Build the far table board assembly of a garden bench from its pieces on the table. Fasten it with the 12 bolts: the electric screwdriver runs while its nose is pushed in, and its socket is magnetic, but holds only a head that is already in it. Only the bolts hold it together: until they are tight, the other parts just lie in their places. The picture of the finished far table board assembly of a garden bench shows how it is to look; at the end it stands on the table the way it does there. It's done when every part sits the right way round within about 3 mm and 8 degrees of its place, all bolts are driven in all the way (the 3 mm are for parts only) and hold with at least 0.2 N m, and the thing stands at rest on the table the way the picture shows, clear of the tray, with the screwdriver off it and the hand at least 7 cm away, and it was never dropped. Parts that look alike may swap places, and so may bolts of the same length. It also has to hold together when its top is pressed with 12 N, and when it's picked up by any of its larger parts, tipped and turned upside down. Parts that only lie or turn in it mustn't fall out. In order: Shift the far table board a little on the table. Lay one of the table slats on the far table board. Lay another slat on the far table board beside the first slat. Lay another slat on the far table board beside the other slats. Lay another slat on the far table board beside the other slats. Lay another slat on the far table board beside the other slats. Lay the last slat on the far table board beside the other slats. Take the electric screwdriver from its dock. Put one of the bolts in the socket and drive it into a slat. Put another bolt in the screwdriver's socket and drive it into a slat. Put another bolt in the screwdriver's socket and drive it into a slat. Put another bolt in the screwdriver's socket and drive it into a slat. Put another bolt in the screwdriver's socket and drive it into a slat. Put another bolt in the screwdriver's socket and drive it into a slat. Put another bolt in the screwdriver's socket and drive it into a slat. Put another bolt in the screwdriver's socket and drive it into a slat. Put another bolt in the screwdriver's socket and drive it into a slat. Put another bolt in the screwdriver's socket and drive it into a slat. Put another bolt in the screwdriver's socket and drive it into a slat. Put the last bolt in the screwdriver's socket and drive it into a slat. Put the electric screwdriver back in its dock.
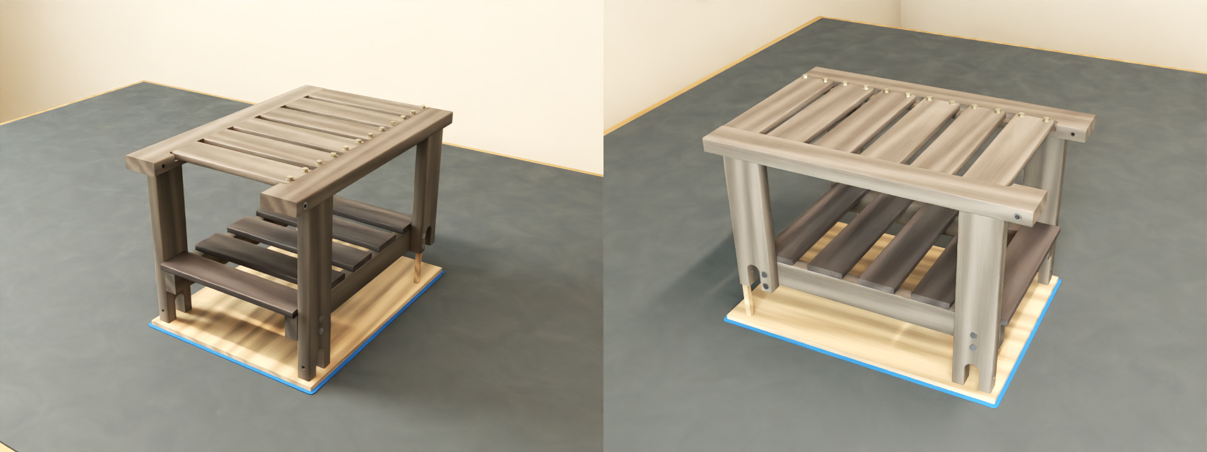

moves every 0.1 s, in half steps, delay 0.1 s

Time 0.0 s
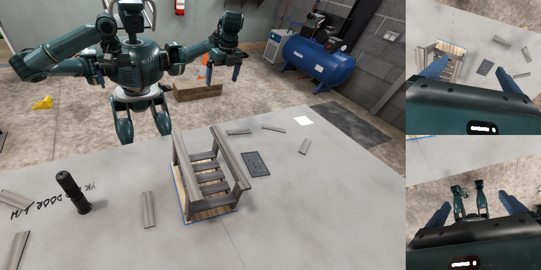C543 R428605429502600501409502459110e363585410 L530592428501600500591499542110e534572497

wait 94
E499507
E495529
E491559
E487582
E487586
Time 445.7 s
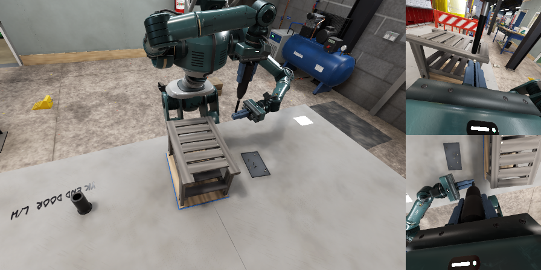C543 R549583417502600501409502459037e476544403 L548628418409512460459500591002e630616507

R494516508e492502499
R495516506
R497512503 L500498500
R500510500
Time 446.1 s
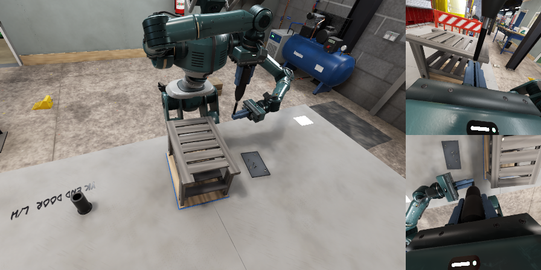C543 R547587419502600501409502459037e475545402 L548628418409512460459500591002e630617507

R501508498
R502508501
R500508500
R500508500
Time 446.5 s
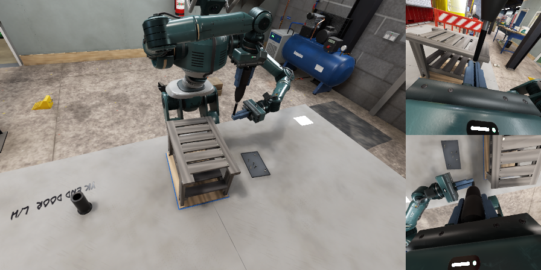C543 R548588418501600501409502459037e475545402 L548628418409513460459500591002e631616507

hold
hold
hold
hold
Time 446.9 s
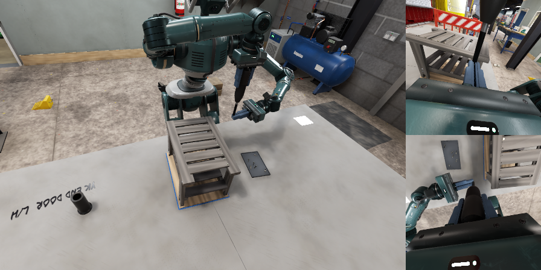C543 R548588418501600501409502459037e475546402 L548628418409512460459500591001e631616507

R499502502
R499498502
hold
R500500500 L500496500499500502500
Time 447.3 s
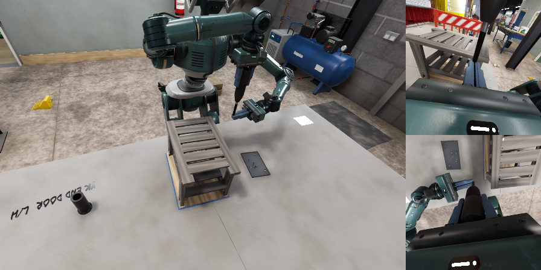C543 R548588418501600500409501459037e475545402 L548628418409512460459500591001e631616507

hold
hold
hold
hold
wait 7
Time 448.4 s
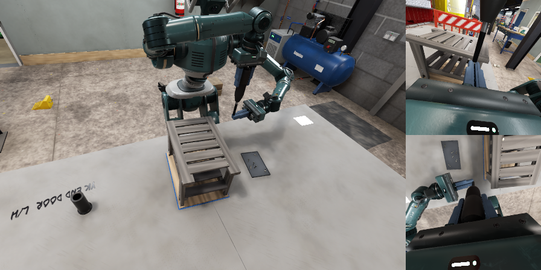C543 R548588418502600501409502459037e475545402 L548628418409512460460500591001e630617507

hold
hold
R499496502
L500500500499500502514
R499496502 L500500500499500502511
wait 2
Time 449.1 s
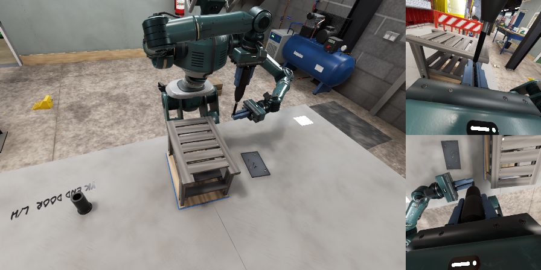C543 R547587419501600501409502459037e475545402 L548627418409511460459500591011e630617507

hold
hold
R500494500
R500490500
R500484500 L504500502
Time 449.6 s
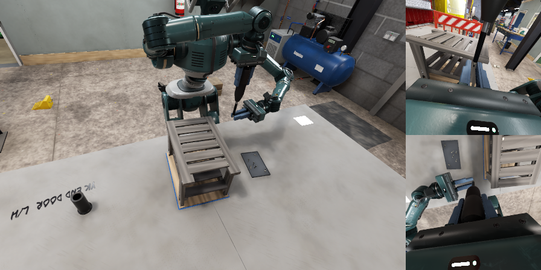C543 R547587418502600501409502459037e475545402 L548627418409511460460500591012e630617507

R500478500 L515498507
R498476499 L528500510498500495500
R496480494 L544508513492502488500
R490488483 L551520508485504476500
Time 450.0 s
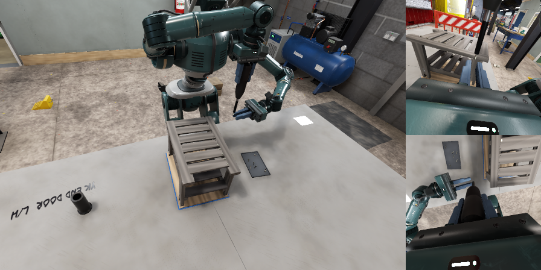C543 R547583418502600501409502459037e475544403 L552628419409512460460501591012e631616509

R480496462 L545538496471510452500e515468496
R468504444 L535548485461518436500
R459510431 L526550481459524431500
R457512426e453516488 L520552480461530430500
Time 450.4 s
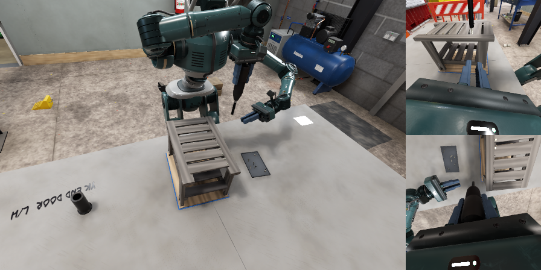C543 R543583411502600501409502459037e470545401 L562634418414533462473532591012e634610509

R456512423 L521552479465536432500
R457512426 L521550479468540433500
R459512431 L521550479470546434500
R465510441 L521548479474550436500
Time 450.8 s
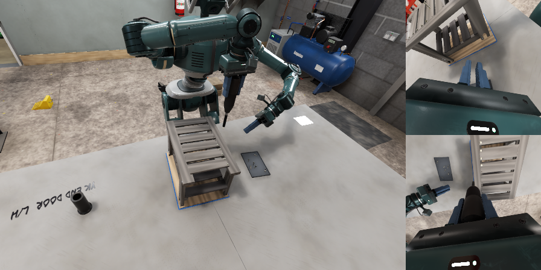C543 R533586394502600501409502459037e460550398 L567645413431565470521558579012e634607499

R479512460 L518548480479554440500
R490514478 L518548480484558442500e477480433
R497508492 L518548480490562443500
R498504499 L520548480494564445500
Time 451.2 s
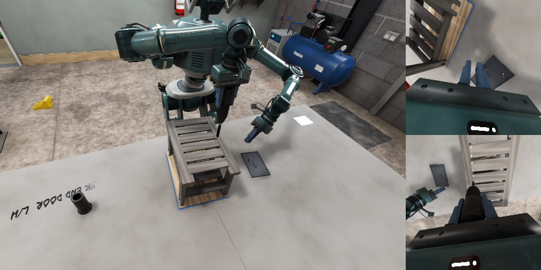C543 R528589384501600501409502459037e456553397 L571654407457588481574547548012e630604485

R499502502 L520546480499566449500
R501500503 L520546480503566453500
L521552479507560459500
L518556480509546469500
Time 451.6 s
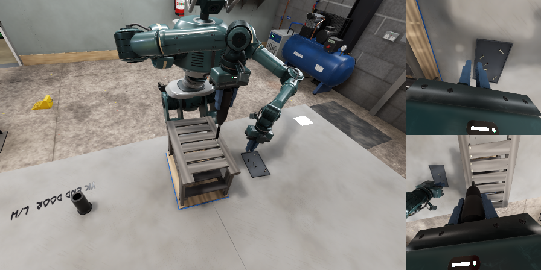C543 R528590384502600501409502459037e456553397 L574664402488599494599512502012e621601470

L508552486505522485500
L501542492500506496500
L502522496
L501506498500500500500
